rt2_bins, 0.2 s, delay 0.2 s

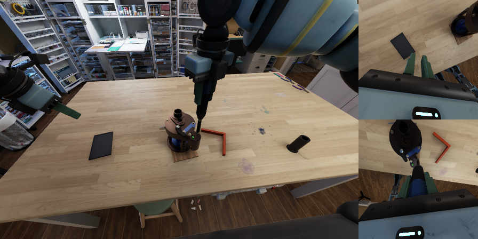R 493 -114 321, -1 -1 -100, 39 -92 0, 32. L 521 296 275, 31 -22 -93, -57 -82 1, 17. Base. Head -6 45. Camera 203 -9 529, 70 -8 -71, -11 -99 0

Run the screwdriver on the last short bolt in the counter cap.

0 128 128 128 128 126 136 255 128 128 128 128 128 128 218 128 128 128 128 128
